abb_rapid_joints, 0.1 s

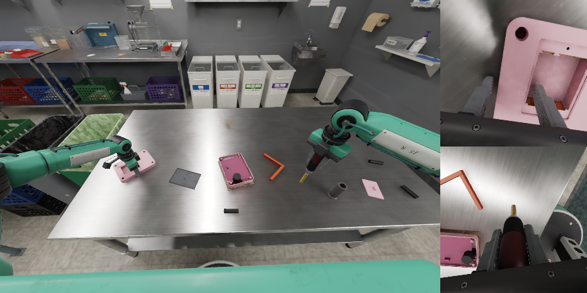R joints 68 72 -65 121 -93 97 107, 473 -367 266, 0 1 -100, -87 -50 0, 30. L joints 77 52 -107 75 85 -61 -23, 635 444 23, 2 5 -100, 75 65 4, 56. Torso joints 677. Base. Camera 136 -3 710, 70 -2 -72, -3 -100 0
T_ROB_R: MoveAbsJ [67.9,71.8,-64.6,120.8,-93.4,96.8,107.4], vmax, fine, tool0;
T_ROB_R: g_MoveTo 29.7;
T_ROB_L: MoveAbsJ [76.8,51.6,-107.1,74.9,85.5,-61.4,-22.6], vmax, fine, tool0;
T_ROB_L: g_MoveTo 55.9;
Set_torso [677.4];
Set_base [0.0,0.0,0.0];

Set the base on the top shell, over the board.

T_ROB_R: MoveAbsJ [67.9,71.8,-64.6,120.8,-93.4,96.9,107.4], vmax, fine, tool0;
T_ROB_R: g_MoveTo 9.6;
T_ROB_L: MoveAbsJ [76.4,51.5,-107.1,74.7,85.3,-61.0,-22.6], vmax, fine, tool0;
Set_base [0.0,0.2,0.0];
